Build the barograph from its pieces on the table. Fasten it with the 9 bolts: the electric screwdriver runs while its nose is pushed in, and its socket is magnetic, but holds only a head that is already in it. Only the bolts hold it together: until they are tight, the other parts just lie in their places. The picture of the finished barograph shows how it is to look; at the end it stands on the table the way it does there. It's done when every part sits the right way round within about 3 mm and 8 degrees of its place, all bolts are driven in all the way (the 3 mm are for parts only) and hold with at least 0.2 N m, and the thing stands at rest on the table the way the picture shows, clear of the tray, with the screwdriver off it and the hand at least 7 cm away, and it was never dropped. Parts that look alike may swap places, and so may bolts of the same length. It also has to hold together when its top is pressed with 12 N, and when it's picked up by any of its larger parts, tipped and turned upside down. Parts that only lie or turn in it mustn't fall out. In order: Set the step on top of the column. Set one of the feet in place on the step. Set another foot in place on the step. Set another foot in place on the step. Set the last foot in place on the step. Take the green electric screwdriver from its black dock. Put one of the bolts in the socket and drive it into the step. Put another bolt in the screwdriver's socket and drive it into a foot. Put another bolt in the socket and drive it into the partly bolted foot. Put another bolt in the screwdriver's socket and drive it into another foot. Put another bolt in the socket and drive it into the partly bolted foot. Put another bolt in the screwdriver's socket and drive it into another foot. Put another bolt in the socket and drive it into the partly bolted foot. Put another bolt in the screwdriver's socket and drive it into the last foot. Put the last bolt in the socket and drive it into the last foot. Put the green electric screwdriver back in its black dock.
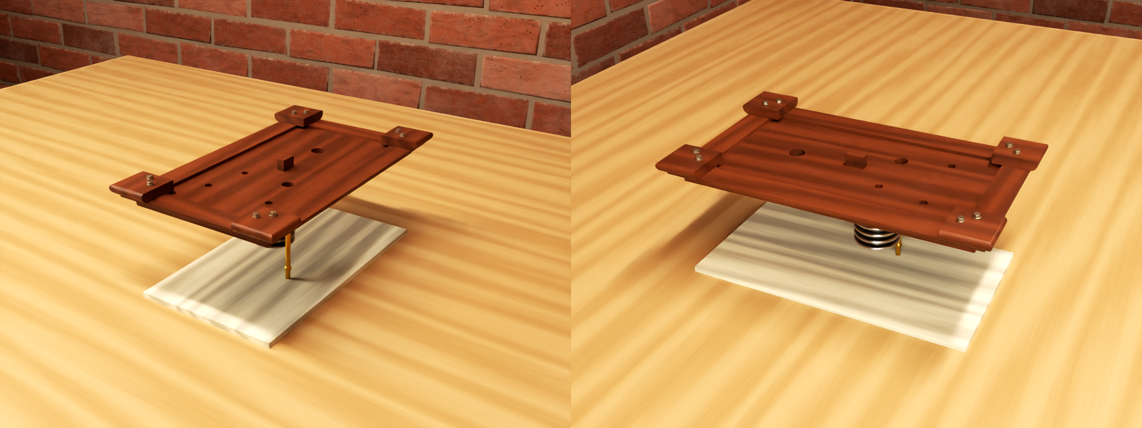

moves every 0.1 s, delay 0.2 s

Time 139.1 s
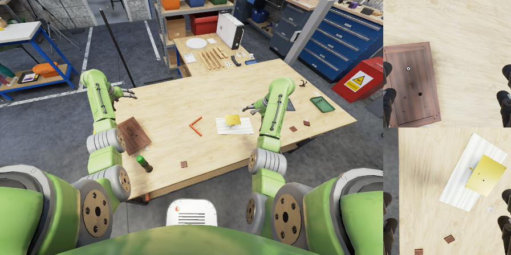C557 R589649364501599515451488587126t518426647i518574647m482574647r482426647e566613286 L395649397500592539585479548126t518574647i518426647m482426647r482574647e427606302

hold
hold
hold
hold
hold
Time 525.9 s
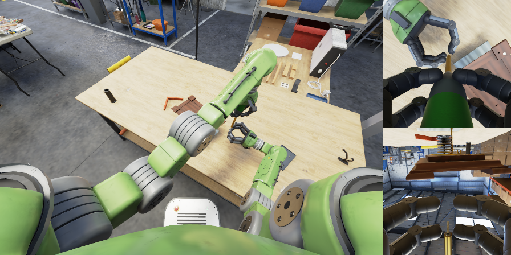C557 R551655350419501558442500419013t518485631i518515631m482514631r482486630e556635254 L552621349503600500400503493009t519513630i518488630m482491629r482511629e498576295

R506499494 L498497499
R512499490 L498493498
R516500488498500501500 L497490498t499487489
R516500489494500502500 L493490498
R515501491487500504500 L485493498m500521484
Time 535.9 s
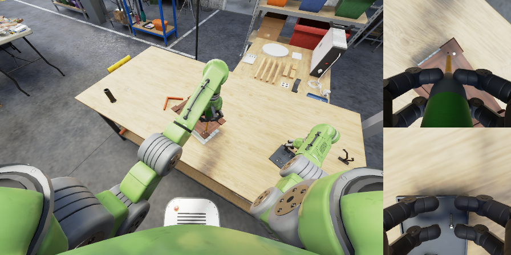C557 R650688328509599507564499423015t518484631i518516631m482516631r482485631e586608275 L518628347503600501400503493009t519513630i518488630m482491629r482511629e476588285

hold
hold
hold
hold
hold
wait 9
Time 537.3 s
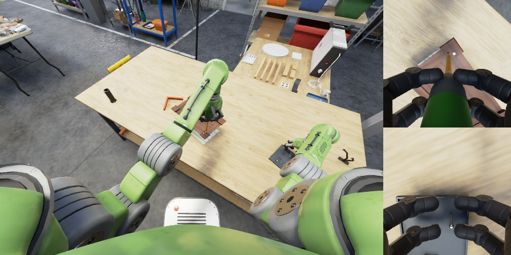C557 R650688328509599507564499423015t518484631i518516631m482516631r482485631e586608275 L518628347503600501400503493009t519513630i518488630m482491629r482511629e476588285

Lt500486489
hold
hold
Lt499487490m500519486
hold
hold
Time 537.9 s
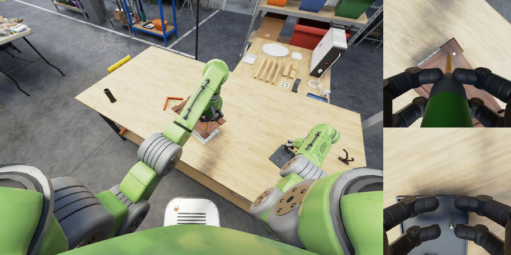C557 R650688328509599507564499423015t518484631i518516631m482516631r482485631e586608275 L518628347503600501400503493008t519512629i518488631m482492629r482511629e476588285

hold
hold
hold
hold
hold
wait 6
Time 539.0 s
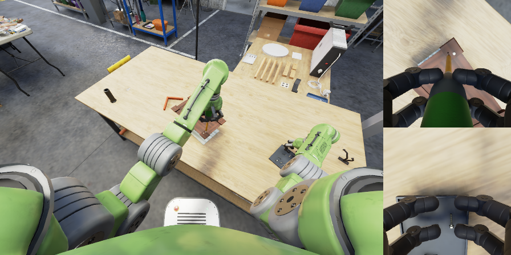C557 R650688328509599507564499423015t518484631i518516631m482516631r482485631e586608275 L518628347503600501400503493009t519513629i518488631m482491629r482511629e476588285

hold
hold
hold
hold
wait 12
L499499499
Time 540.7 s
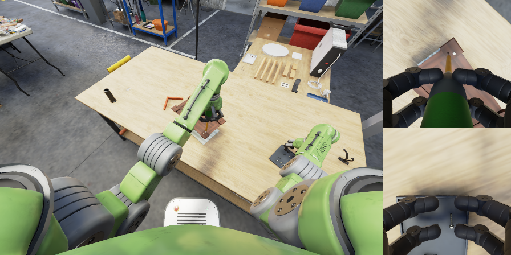C557 R650688328509599507564499423015t518484631i518516631m482516631r482485631e586608275 L518628347503600501400503493009t519513629i518488631m482491629r482511629e476588285

hold
L500500498
L500502497
L500502497
L500501497
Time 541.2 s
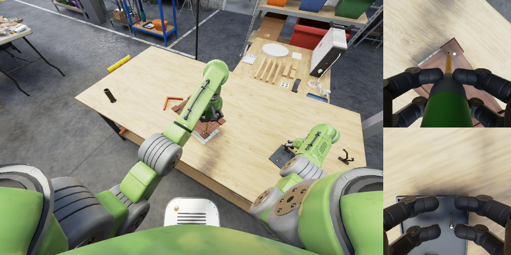C557 R650688328509599507564499423015t518484631i518516631m482516631r482485631e586608275 L519629347503600501400503493009t519513629i518488631m482491629r482511629e476589285

L499501498
hold
L498499499
L498499499
L498499498
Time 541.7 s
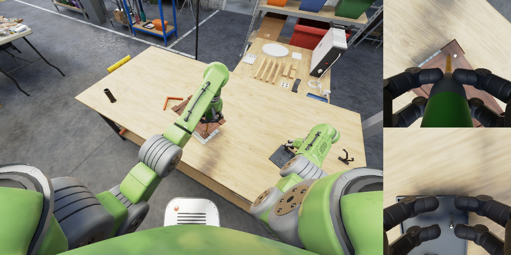C557 R650688328509599507564499423015t518484631i518516631m482516631r482485631e586608275 L519630347503600501400503493009t519513629i518488631m482491629r482511629e476590285

hold
L499499497i500525478
hold
L500498498
L501498499
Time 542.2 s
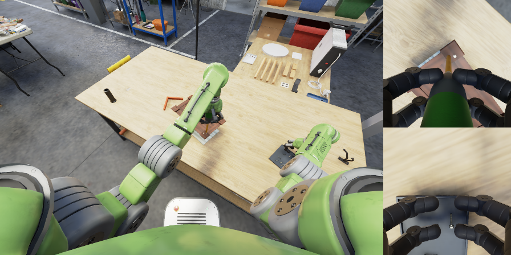C557 R650688328509599507564499423015t518484631i518516631m482516631r482485631e586608275 L519630346503600501400503493009t519513629i518488631m482491629r482511629e476590284

L501499500
L499499501
hold
L498498500
L497498499
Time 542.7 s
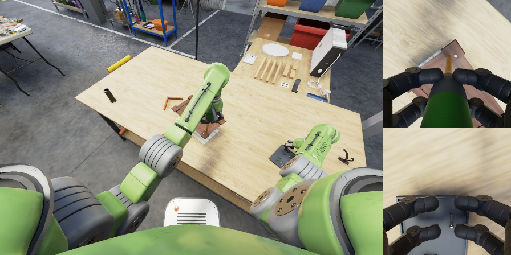C557 R650689328509599507564499423015t518484631i518516631m482516631r482485631e586608275 L519631347503600501400503493009t519513629i518488631m482492629r482511629e476590285

L497498498r500477482
hold
L498499497
L499499497
L500499497
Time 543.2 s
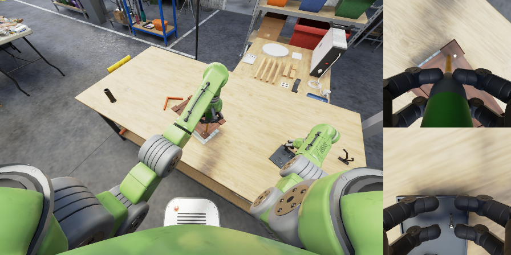C557 R650688328509599507564499423015t518484631i518516631m482516631r482485631e586608275 L519631347503600501400503493009t519513629i518488631m482491629r482511629e476590285

L501498498
L501498499
L500499500
L499499500
L498499500
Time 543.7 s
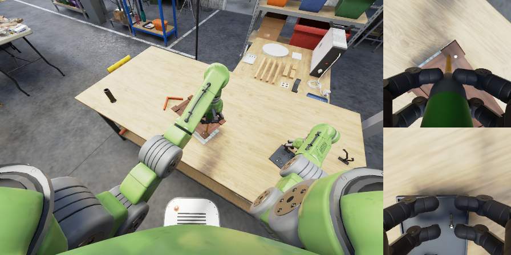C557 R650688328509599507564499423015t518484631i518516631m482516631r482485631e586608275 L519631347503600501400503493009t519513629i518488631m482492629r482511629e476590285

L498500499
L498501498
L499502498
L499501499
L499500499
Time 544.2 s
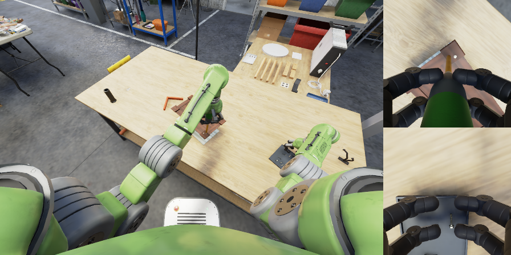C557 R650688328509599507564499423015t518484631i518516631m482516631r482485631e586608276 L519632347503600501400503493009t519513630i518488631m482492629r482511629e476591285

L498499499
L498499499
hold
L499499498
hold
L500499499
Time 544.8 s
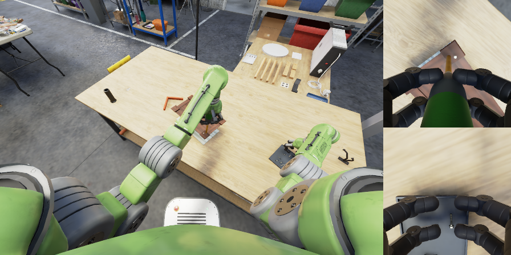C557 R650688328509599507564499423015t518484631i518516631m482516631r482485631e586608276 L519633347503600501400503493009t519513630i518488631m482492629r482511629e476591285

hold
L499500499
hold
L498501499
hold
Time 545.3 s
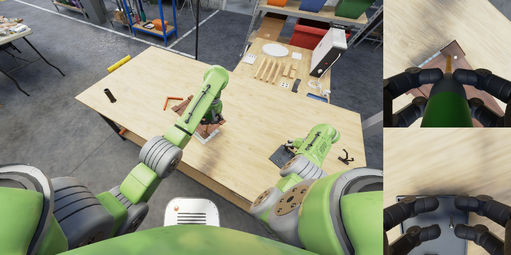C557 R650688328509599507564499423015t518484631i518516631m482516631r482485631e586608276 L519633347503600501400503493009t519513629i518488630m482492629r482511629e476591285

hold
L499501499
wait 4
L499502499
L499503499
hold
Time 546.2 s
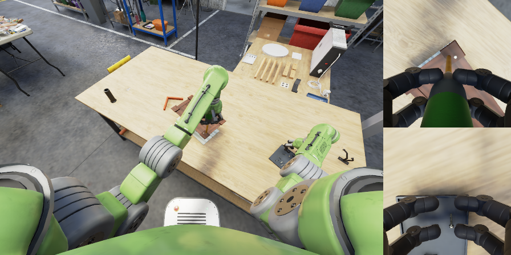C557 R650688328509599507564499423015t518484631i518516631m482516631r482485631e586608276 L519633347503600501400503493009t519513629i518488630m482492629r482511629e476592285

L499503499
hold
hold
L499503499
hold
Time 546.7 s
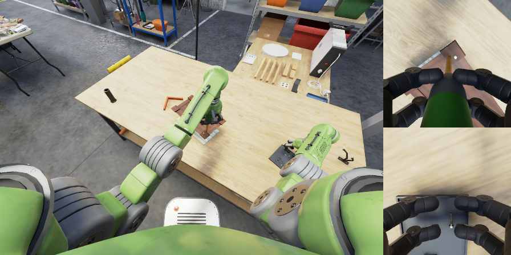C557 R650688328509599507564499423015t518484631i518516631m482516631r482485631e586608276 L519633347503600501400503493009t519513629i518488630m482492629r482511629e476592285

hold
hold
hold
hold
hold
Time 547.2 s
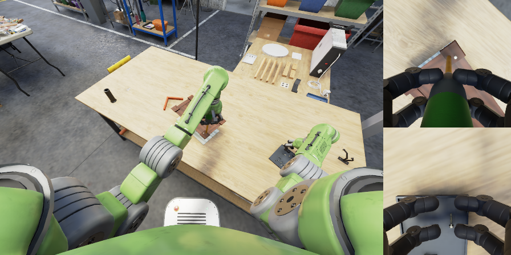C557 R650688328509599507564499423015t518484631i518516631m482516631r482485631e586608276 L519633347503600501400503493009t519513629i518488630m482492629r482511629e476592285

hold
L499503499
R499500499
R499503499
R500506499500499500500e501507500 L498503499
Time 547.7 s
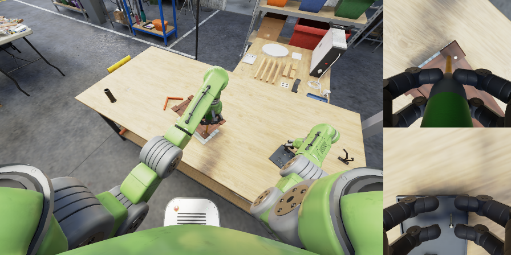C557 R650689328509599507564499423015t518484631i518516631m482516631r482485631e586608276 L519634347503600501400503493009t519513629i518488630m482492629r482511629e476592285

R500508499
R499509499500499500500 L499503499
R499507500
R499504499
L499504499
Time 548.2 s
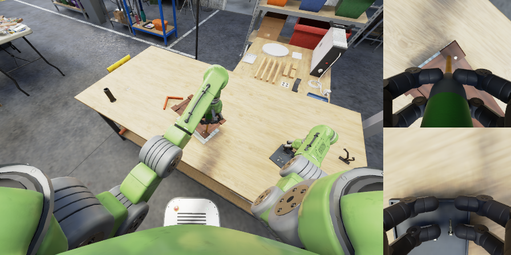C557 R650692328509599507565500424015t518484631i518516631m482515630r482485631e587609276 L519633347503600501400503493009t519513629i518488630m482492629r482511629e476591285

hold
Rt500505500i500495500m500497501r500504500
Rm500496501r500505500
Rt500505500i500495500m500496501r500505500 L499504499
Rt500504500i500495500m500496501r500505500
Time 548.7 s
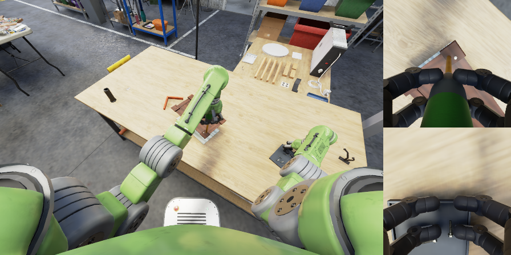C557 R650692328509599507565499424007t518489631i518512631m482512630r482488631e587609277 L519633347503600501400503493009t519513629i518488630m482492629r482511629e476591286

Rt500503500i500495500m500496500r500505500
Rt500503500i500495500m500495500r500505500 L499504499
Rt500504500i500496500m500495500r500504500
Rt500499500i500499500m500499500r500501500 Lm500519487
Rt500501498i500496497m500497497r500504497
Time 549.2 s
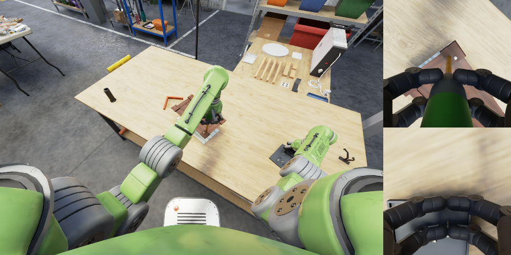C557 R650692328509599507565499424000t518493631i518506631m482507631r482493631e587609276 L519633347503600501400503493009t519513629i518488630m482492629r482511629e476592286

Rt500502497i500495496m500496496r500505496 L499504499
R499501500
Ri500495497m500494497r500506497
Rt500503499r500506497
R499500499i500494497m500493497
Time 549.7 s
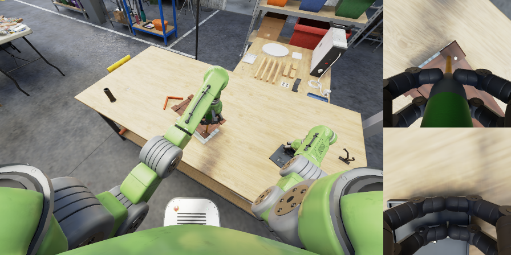C557 R650692328509599507565499424000t518493629i518505630m482508630r482494630e587609277 L519633347503600501400503493009t519513630i518488630m482492629r482511629e476592286

Rt500503498r500507496
hold
hold
L499504499
hold
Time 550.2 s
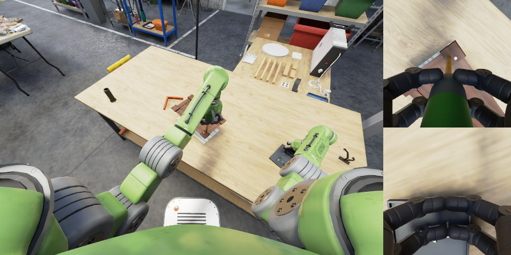C557 R650692328509599507565499424000t518493629i518505630m482507630r482493630e587609276 L519633347503600501400503493009t519513630i518488630m482492629r482511629e476592285

L499503499
hold
hold
hold
hold
